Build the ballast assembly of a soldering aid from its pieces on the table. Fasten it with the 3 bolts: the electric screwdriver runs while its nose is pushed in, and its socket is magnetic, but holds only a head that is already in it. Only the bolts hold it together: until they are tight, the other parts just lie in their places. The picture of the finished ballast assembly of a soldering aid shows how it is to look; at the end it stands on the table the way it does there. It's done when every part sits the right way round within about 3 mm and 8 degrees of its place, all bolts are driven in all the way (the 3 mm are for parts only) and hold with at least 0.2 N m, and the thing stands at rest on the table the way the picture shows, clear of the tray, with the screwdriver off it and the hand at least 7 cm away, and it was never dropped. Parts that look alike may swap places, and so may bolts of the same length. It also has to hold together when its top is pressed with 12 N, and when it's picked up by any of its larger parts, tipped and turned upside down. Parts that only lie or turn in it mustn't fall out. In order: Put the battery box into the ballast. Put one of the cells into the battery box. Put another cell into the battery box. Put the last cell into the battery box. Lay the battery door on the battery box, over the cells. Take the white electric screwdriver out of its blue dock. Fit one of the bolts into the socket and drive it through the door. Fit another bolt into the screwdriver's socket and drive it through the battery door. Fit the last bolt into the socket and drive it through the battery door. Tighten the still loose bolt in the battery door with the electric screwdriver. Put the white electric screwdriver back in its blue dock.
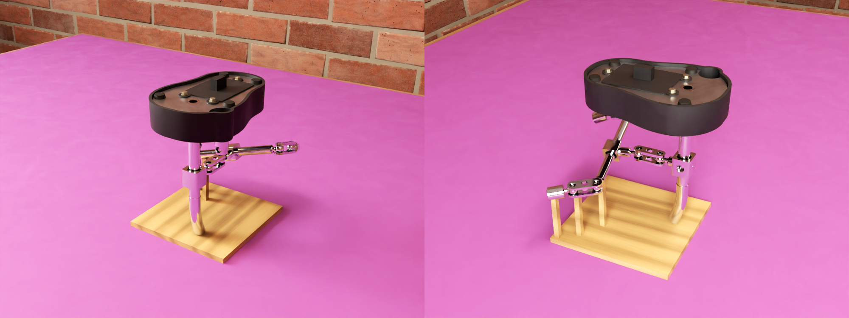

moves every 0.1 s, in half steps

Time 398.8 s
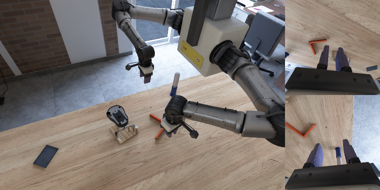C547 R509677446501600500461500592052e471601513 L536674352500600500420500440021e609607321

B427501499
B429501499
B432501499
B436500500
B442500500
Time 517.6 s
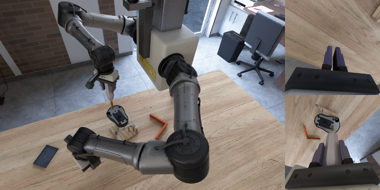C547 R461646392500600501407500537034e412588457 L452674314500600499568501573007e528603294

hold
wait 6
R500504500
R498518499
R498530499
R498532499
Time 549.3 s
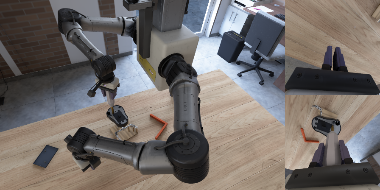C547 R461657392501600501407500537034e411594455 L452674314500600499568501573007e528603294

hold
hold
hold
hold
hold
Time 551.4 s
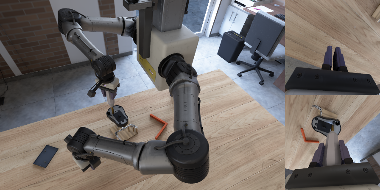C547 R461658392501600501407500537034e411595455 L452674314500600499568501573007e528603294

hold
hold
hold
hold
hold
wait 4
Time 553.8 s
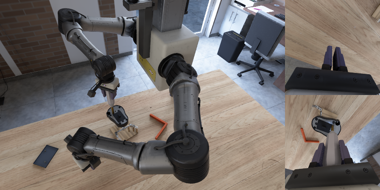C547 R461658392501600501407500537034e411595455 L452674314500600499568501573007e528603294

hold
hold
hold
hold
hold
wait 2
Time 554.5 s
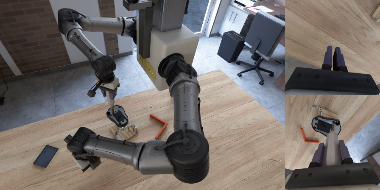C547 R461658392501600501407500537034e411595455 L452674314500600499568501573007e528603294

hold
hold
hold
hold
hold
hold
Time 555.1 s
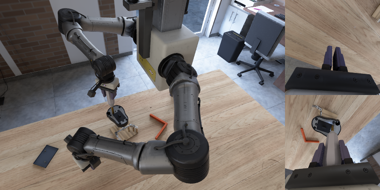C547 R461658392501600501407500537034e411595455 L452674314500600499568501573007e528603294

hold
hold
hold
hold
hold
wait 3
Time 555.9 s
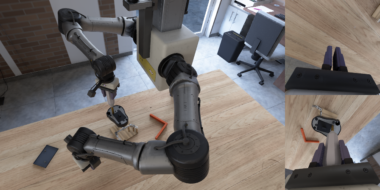C547 R461658392501600501407500537034e411595455 L452674314500600499568501573007e528603294

hold
hold
hold
hold
hold
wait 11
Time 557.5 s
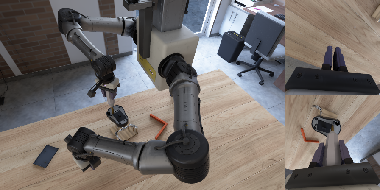C547 R461658392500600501407500537034e411595455 L452674314500600499568501573007e528603294

hold
hold
hold
hold
hold
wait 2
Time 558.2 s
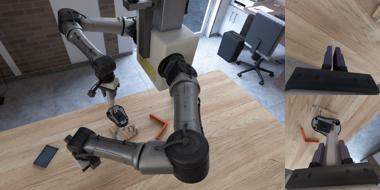C547 R461658392501600501407500537034e411595455 L452674314500600499568501573007e528603294

hold
hold
R500494500 L489508503
R500480500 L470522509499498497500
R498468499 L449538515496496495500
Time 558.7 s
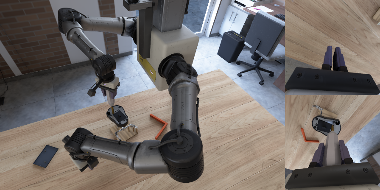C547 R461656392500600501407500537034e411594455 L448677315501600499567500574007e524604294

R498458499 L431548522494494494500
R495454504 L421554523494492494500
R493448512 L419558524494492494500
R478452529 L418562526494494494500e393526542
R457462554 L417564528494494494500
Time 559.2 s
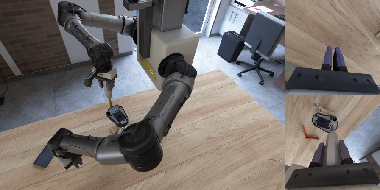C547 R459645395500600501407500537034e411588460 L431690320506600494563501578007e499608302

R440476572 L419564531494494494500
R434486580 L426568535495492493503
R434490580e479504607 L434568537497492494503
R433490578 L438566539496494495503
R435488578 L438566544494494494503
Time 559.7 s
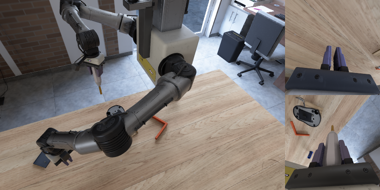C547 R443641414500600500407500536034e405589486 L413707329512599491558500581010e477621317

R438486580 L440568552494494494497e428558584
R439488583 L443572551495494493500
R437492582 L445572547494494494500
R437496582 L453564541496494495500
R437488582 L462546532496496495500
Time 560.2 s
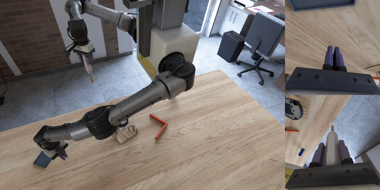C547 R426639438500600500407500537034e405593514 L398725343519597488553500585005e461639341

R433484582 L474526518e477538556
R431484581e534520593 L489512508498498499500
R439488571
R451488557 L500496496
R468492537
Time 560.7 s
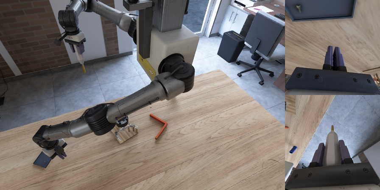C547 R411636456500600500407500537034e413598536 L396728344520597487552501585005e458644348

R486494517
hold
hold
hold
hold
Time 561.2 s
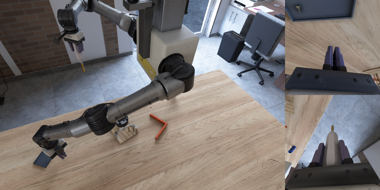C547 R411636457500600501407500537034e414599538 L396728344520597487552501585005e458644348

hold
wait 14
B508500500
B523500500
B539499500
B547499501
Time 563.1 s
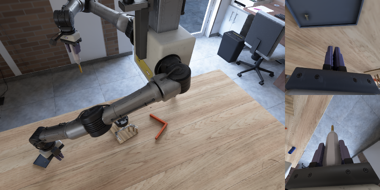C547 R404636454500600501407500537034e406599535 L390728341521597487552501585005e451644345

B544499501
R502498501 B531499501
B514500500
hold
hold
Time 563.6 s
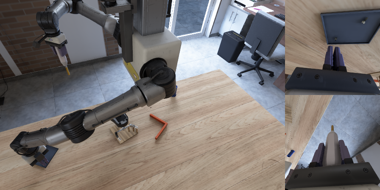C547 R390636448500600501407500536034e394599529 L375727335520597487552501586005e439644339

hold
hold
hold
hold
hold
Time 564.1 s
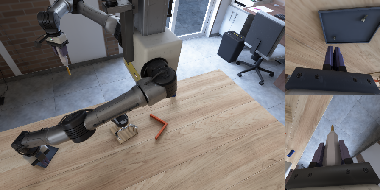C547 R391636448500600501407500536034e394599529 L377728336520597487552501586005e439644340

hold
hold
hold
hold
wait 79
L495500502503498506505
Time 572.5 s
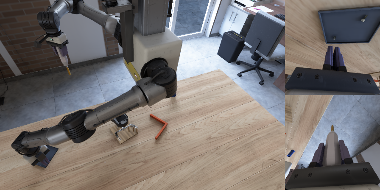C547 R391636448500600501407500536034e394599529 L376728336520597487552501586005e439644340

L487502507509496516500
L487502507509496516500
L494500503506498510500
hold
hold
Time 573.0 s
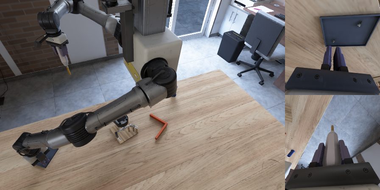C547 R391636448500600501407500536034e394599529 L374728337512599493550501587009e441642335

hold
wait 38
L498504499
L498508499
L499510502500498500500
L499512502
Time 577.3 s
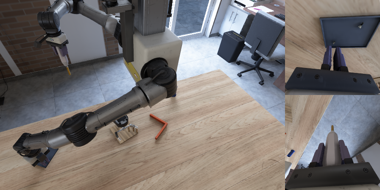C547 R391636448500600501407500536034e394599529 L374729337512599493550501587009e441644336

L497512501
L496510498
L497508501
L500510500
L501512503
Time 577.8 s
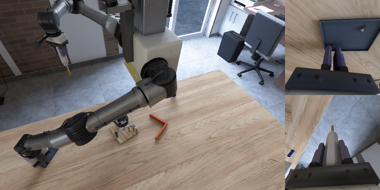C547 R391636448500600501407500536034e394599529 L374732337512599493549501587009e440646338

L502510501
L501508503
L498504499
L498504499
L499504502
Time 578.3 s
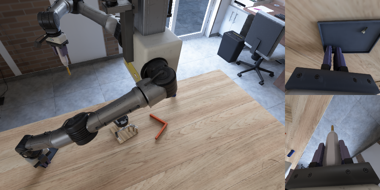C547 R391636448500600501407500536034e394599529 L374734337512599493549501587009e440648340

hold
L500502500
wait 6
L500500500500500500497
hold
hold
hold
hold
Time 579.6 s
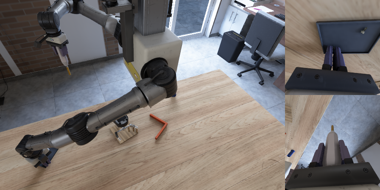C547 R391636449500600501407500536034e394599529 L374734337512599493549501587006e440648340

L498502499500500500497
hold
hold
L500502500500500500504
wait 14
L499500502
L498498504
L496496507
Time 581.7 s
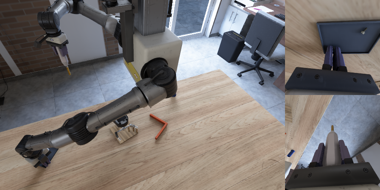C547 R391636448500600501407500536034e394599529 L374734337512599493549500587006e440648340

L494496511
L492498514
L492502519
L494504515
L498506508
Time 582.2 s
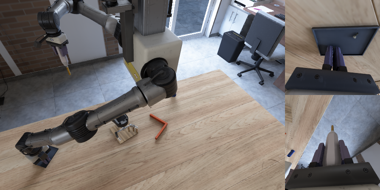C547 R391636448500600501407500536034e394599529 L373734341512599493549500587006e439649343

hold
hold
L500504500
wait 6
L500504500500500500514
L500504500500500500504
L500500500
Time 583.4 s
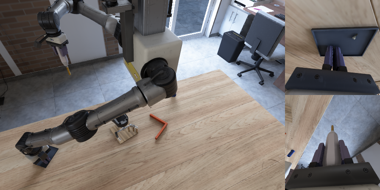C547 R391636448500600501407500536034e394599529 L372734341512599493549500587008e439649344

L502492501
L503478499
L502466496
L499458497
L499454502e499456477
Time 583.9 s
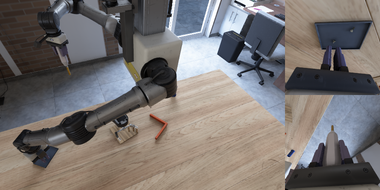C547 R391636448500600501407500536034e394599529 L373727341512599493549501587010e440644338

L498458504500500500503
L499476502
hold
L500500500500500500495
hold
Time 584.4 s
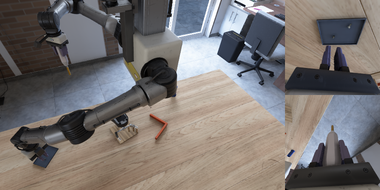C547 R391636448500600501407500536034e394599529 L373723341512599493549501587013e439639336

hold
hold
hold
hold
hold
hold
hold
hold
hold
L500500500
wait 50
L501508498499506497500
L503518495497514496500
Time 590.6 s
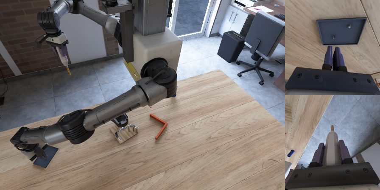C547 R391636448500600501407500536034e394599529 L373724341512599492552501586006e439639336

L504524493497520494500
L505524491497520494500
L503516495496514495500
L501508498
L500502500500502500500
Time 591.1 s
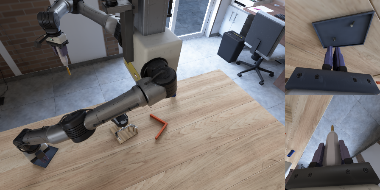C547 R391636448500600501407500536034e394599529 L374728339515598487561501579006e439643340

hold
hold
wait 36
L500504500
L499508502
L499512502
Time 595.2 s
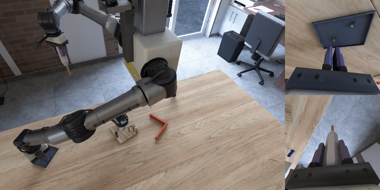C547 R391636448500600501407500536034e394599529 L374729339515598488561500579006e439644340

L497512501
L498512499
L500514500
L500514500
L500512500
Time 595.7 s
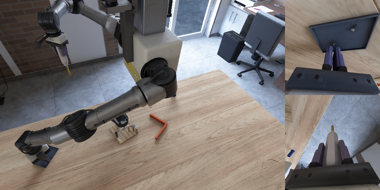C547 R391636448500600501407500536034e394599529 L374732340515598488562500579006e439647343

L498508499
L499508497
L498508499
L500506500
L499504502
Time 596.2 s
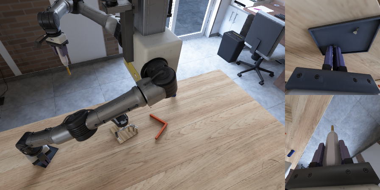C547 R391636448500600501407500536034e394599529 L374734339515598488562500579006e439649344

L499506502
L500500500
hold
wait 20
L499500502
hold
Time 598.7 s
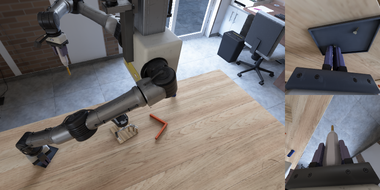C547 R391636448500600501407500536034e394599529 L374734339515598488562501579006e439649344

L498500504500498500497
hold
hold
hold
hold
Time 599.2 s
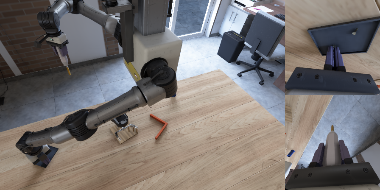C547 R391636448500600501407500536034e394599529 L373734340515598488561500579002e439649345

hold
L500500500500500500497
hold
hold
L500500500500500500504
hold
